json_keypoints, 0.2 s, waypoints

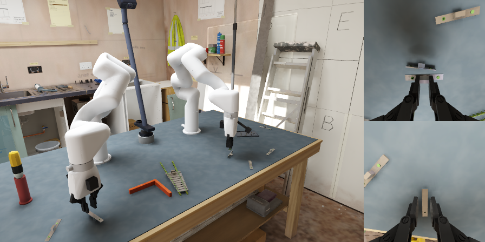R 499 -524 60, 0 0 -100, -26 97 1, 24. L 488 239 82, 0 0 -100, 51 -86 0, 17. Camera 1304 -710 613, -75 58 -31, 61 79 -2
{"right": {"points": [498.8, -524.1, 180.1, 504.2, -544.8, 60.0, 492.9, -502.4, 60.2]}, "left": {"points": [488.4, 238.6, 202.4, 497.5, 223.0, 82.4, 478.7, 254.6, 82.5]}}

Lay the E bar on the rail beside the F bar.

{"right": {"points": [498.6, -524.2, 180.2, 504.1, -544.9, 60.1, 492.8, -502.5, 60.3]}, "left": {"points": [479.5, 186.5, 202.9, 484.6, 173.5, 82.9, 473.8, 200.0, 83.0]}}
